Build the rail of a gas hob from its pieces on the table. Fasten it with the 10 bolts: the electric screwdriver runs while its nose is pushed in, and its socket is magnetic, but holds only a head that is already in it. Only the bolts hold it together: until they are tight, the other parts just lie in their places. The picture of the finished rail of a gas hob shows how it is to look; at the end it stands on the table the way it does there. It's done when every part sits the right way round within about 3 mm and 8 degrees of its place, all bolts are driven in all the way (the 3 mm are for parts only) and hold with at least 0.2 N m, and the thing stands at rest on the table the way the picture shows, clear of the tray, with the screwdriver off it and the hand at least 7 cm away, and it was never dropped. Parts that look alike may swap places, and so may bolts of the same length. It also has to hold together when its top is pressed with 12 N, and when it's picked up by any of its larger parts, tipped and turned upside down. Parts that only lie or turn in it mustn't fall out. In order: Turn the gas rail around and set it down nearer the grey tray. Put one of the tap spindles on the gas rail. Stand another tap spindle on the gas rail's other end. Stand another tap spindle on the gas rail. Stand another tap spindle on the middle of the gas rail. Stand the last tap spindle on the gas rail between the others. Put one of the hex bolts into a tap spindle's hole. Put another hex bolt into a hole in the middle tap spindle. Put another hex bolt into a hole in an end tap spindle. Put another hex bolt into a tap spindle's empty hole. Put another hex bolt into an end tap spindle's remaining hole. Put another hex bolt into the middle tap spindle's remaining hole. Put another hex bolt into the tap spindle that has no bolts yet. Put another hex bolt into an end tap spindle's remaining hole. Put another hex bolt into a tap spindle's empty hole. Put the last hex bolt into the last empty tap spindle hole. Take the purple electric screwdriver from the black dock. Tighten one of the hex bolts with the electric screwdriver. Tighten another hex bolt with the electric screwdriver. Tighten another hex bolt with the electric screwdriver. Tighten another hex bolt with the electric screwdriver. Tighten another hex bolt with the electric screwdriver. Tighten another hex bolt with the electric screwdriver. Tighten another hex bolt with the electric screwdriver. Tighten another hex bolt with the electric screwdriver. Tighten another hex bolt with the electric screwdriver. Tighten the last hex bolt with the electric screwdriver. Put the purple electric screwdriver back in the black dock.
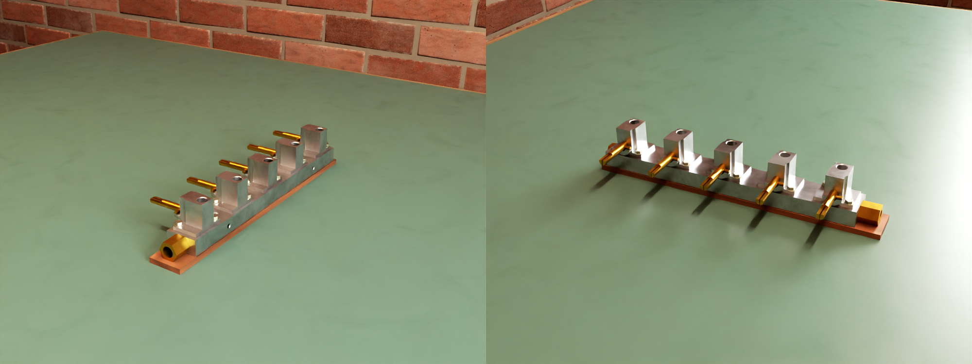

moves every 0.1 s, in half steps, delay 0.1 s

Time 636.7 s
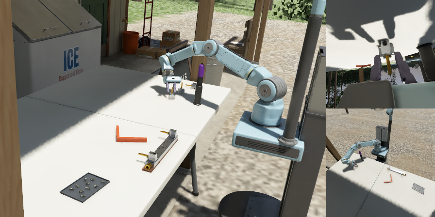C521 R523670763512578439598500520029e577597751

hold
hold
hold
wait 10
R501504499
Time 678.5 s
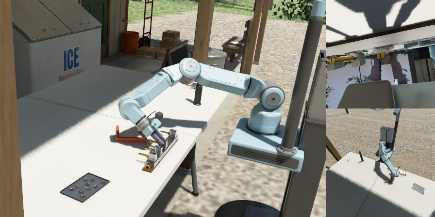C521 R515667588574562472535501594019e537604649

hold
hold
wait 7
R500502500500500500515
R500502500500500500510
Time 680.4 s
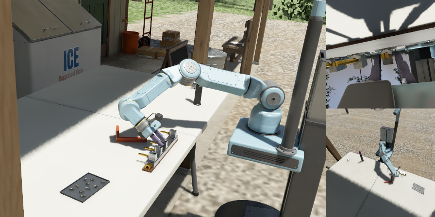C521 R515668587574562472536500593029e537605648

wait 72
R499496501
R493484504
R488472505
R486466505
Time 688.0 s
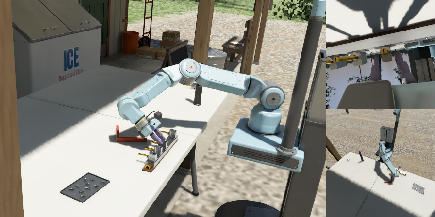C521 R514666587574561472536500593029e537604648

R488464505500500500509
R490462504
R494460503
R499460499
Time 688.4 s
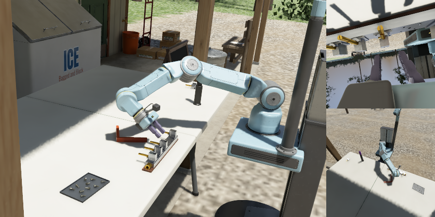C521 R511658588574562472536501593038e537601647

R500460497e504484504
R500458497499498501500
R497456500500492506500
R499456499499484511500
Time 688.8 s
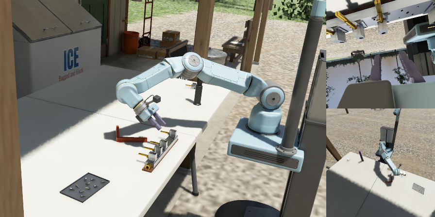C521 R511648588573562472535501594038e539597647

R501460499499478514500
R501470501501478513500
R501484499501482510500
R500494500500490506500
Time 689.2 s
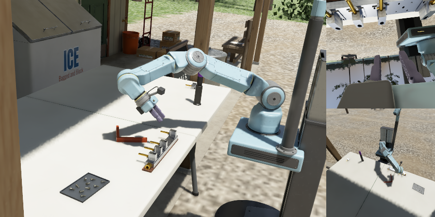C521 R511641588570570484518504598038e541591642

hold
hold
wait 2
B500498500
B500488500
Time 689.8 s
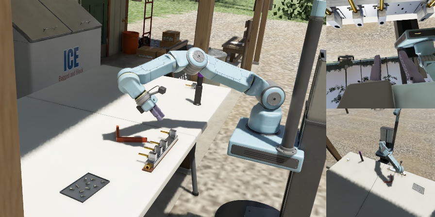C521 R511641588570570485517504598038e541590642

B500473500
B500459499
B500453499
B500455500
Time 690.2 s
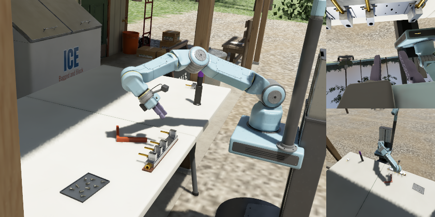C521 R515641597570570485517504598038e545590651

B500466500
B500481500
hold
hold
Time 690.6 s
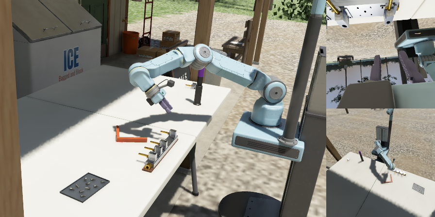C521 R520640612569570484517505598038e550590666

hold
hold
R500500500
hold
hold
